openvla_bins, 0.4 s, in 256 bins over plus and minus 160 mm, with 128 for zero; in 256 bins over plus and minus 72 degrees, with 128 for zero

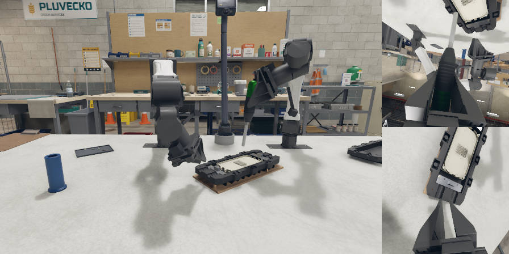R 32 98 627, 48 81 32, 84 -33 -44, 17. L 197 -74 686, -88 41 24, -17 21 -96, 35. Camera 312, 0 -98 -22

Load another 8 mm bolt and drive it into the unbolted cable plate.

59 125 141 130 134 134 47 66 101 139 139 133 140 84
